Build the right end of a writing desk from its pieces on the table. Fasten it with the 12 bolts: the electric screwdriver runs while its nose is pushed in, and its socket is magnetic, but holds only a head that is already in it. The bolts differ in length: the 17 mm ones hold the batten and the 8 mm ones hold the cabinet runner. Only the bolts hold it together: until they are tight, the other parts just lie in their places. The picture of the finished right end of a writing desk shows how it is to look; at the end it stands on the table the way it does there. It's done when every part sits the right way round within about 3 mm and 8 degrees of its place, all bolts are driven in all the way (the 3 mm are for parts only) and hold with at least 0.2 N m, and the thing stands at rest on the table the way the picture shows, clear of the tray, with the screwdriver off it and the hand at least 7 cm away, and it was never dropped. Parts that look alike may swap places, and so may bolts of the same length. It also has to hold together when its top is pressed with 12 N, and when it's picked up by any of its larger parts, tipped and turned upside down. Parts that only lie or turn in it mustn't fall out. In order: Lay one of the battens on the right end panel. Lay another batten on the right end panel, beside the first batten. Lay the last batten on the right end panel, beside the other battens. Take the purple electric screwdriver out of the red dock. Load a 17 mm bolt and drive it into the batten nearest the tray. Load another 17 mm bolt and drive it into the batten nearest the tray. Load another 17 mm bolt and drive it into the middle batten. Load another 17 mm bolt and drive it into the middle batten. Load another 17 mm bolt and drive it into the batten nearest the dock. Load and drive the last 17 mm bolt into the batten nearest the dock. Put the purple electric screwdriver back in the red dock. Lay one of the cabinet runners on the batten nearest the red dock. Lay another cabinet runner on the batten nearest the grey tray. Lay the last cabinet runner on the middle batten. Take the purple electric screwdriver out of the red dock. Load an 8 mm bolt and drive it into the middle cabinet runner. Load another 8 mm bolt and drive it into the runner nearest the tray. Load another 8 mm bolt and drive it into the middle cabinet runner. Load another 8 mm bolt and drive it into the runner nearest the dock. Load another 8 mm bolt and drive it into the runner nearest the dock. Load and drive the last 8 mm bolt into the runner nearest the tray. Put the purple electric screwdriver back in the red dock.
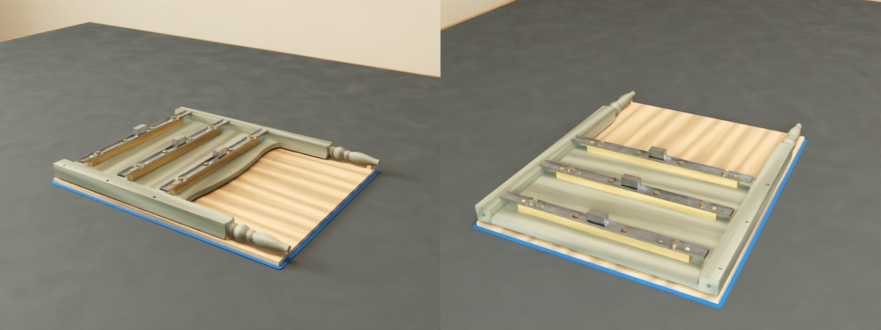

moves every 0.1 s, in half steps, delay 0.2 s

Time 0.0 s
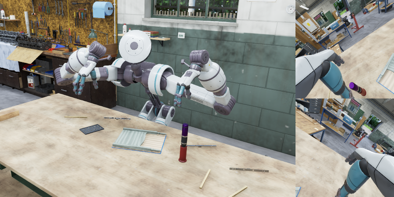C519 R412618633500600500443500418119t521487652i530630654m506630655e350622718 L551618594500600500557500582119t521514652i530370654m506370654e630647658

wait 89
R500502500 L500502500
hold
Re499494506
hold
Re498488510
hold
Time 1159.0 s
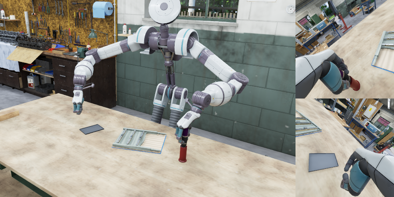C519 R379686699499600500493500400000t524544633i527573635m508554593e383606836 L554675588501600503572497569022t520469652i534429654m509424653e654617683

hold
Lm498523489
Lt500471492i499507498m498519492
L501498503t500489497i500503499m500507497
Lt500501500i500499500m501500500
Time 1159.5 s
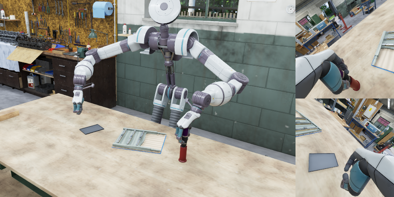C519 R379686699499600500493499400000t524544633i527573635m508554593e383606836 L554675588501600503572497569022t521469653i534429654m507424653e655617683

Lm502500500
Lt500501500i499499500m501500500
Lt500501500i500499500m501500500
Lt500502500i500497500m500498500
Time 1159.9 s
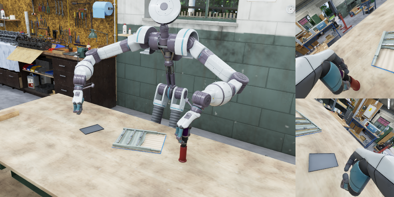C519 R379686699499600499493499400000t524544633i527573635m508554593e383606836 L554675588501600503572497569026t521471653i534428654m509421654e655617683

L500500500t500505500i500491500m500494500
Lt500507500i501482500m500488500
Lt500508500i500482500m500486500
Lt501508500i500485500m500488500
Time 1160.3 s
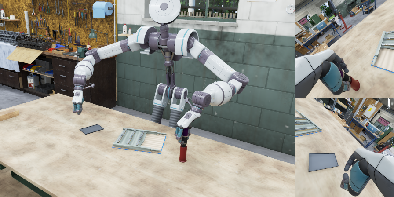C519 R379686699499600499493499400000t524544633i527573635m508554593e383606836 L554675588502600503572497569034t521474653i534422654m509417654e655617683

Lt501504500
Lt501501500
Lt500498500
hold
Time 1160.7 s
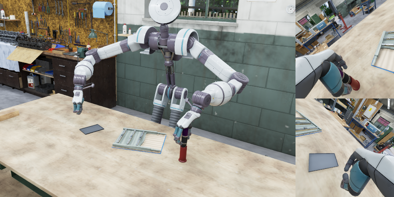C519 R379686699499600499493499400000t524544633i527573635m508554593e383606836 L554675588502600503572497569057t521481653i534404654m509403654e655617683

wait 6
L500496500
L500488500
L500476500
L500464500
L500446500
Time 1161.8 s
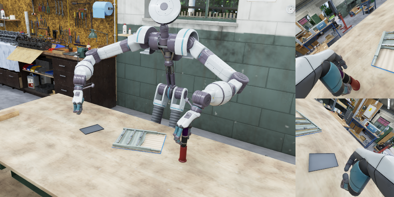C519 R379686699499600499493499400000t524544633i527573635m508554593e383606836 L554674588502600503572497569056t521480653i534404654m509403654e655616682

L500430500
L498416499
L501412498
L501414498
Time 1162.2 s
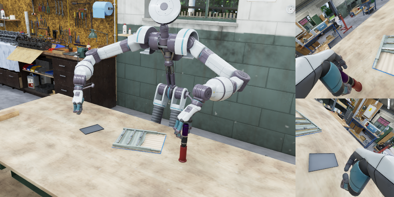C519 R379686699499600499493499400000t524544633i527573635m508554593e383606836 L554661588502600502572497569056t521480653i534404654m509403654e656610681

L500428500
L500450500
L502468501
L500484500
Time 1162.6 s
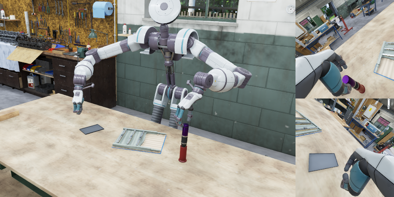C519 R379686699499600499493499400000t524544633i527573635m508554593e383606836 L554645588502600502572497569056t521480653i534404654m509403654e657605679

L500496500
hold
hold
hold
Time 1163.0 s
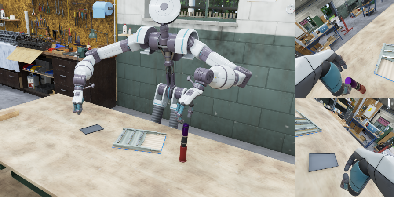C519 R379686699499600499493499400000t524544633i527573635m508554593e383606836 L554642588502600503572497569056t521480653i534404654m509403654e657605678

hold
hold
hold
hold
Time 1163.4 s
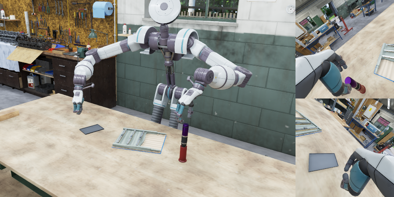C519 R379686699499600499493499400000t524544633i527573635m508554593e383606836 L554642588502600503572497569056t521480653i534404654m509403654e657605678

hold
hold
hold
hold
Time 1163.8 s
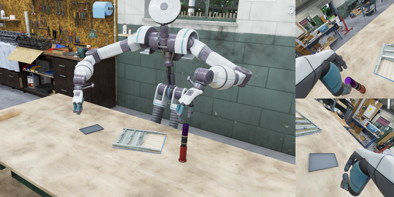C519 R379686699499600499493499400000t524544633i527573635m508554593e383606836 L554642588502600503572497569056t521480653i534404654m509403654e657605678

done
